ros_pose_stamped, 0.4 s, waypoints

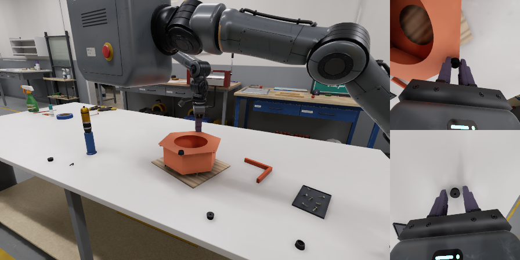R 186 -807 779, 0 0 -100, -93 -37 0, 38. L 353 -51 893, 0 -1 -100, 74 67 0, 21. Base. Camera -417 -607 1221, 75 56 -33, 60 -80 2
right_pose: {position: {x: 0.1861, y: -0.8073, z: 0.7793}, orientation: {x: -0.829, y: 0.559, z: 0.002, w: 0.001}}
right_gripper: {position: 0.0378}
left_pose: {position: {x: 0.3531, y: -0.0510, z: 0.8930}, orientation: {x: 0.408, y: 0.913, z: -0.003, w: 0.000}}
left_gripper: {position: 0.0212}
base: {forward: 0.0000, left: 0.0000, turn_left: 0.000}

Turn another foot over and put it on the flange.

right_pose: {position: {x: 0.1858, y: -0.8081, z: 0.7789}, orientation: {x: -0.829, y: 0.559, z: 0.002, w: 0.000}}
right_gripper: {position: 0.0138}
left_pose: {position: {x: 0.3531, y: -0.0511, z: 0.8923}, orientation: {x: 0.408, y: 0.913, z: -0.003, w: 0.000}}
left_gripper: {position: 0.0114}
base: {forward: -0.0002, left: 0.0001, turn_left: 0.000}
